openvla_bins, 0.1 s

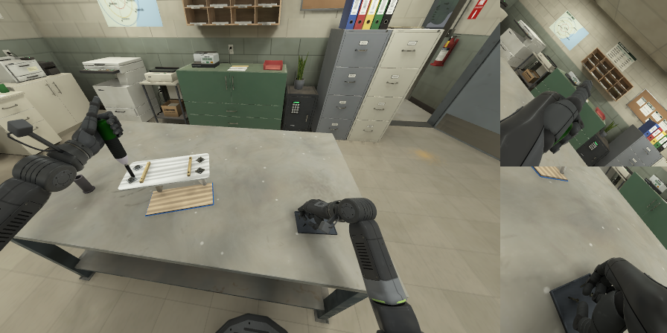R 224 219 651, -3 77 64, -54 -55 64, 2, tips 17 34 106, 18 60 107, 7 44 74, -10 40 65, -21 39 59. L -375 -146 504, 76 -46 46, 65 59 -48, 0, tips 65 -95 80, 22 -41 77, 5 -39 77, -11 -36 75, -29 -44 76. Base. Head 7 38. Camera 1377, -1 -76 -65

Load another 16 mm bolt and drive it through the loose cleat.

128 128 129 128 128 128 7 128 128 128 128 128 128 128 128 128 128 128 128 128 128 128 128 128 127 128 128 128 1 128 128 128 128 128 128 128 128 128 128 128 128 128 128 128 128 128 128 128 128
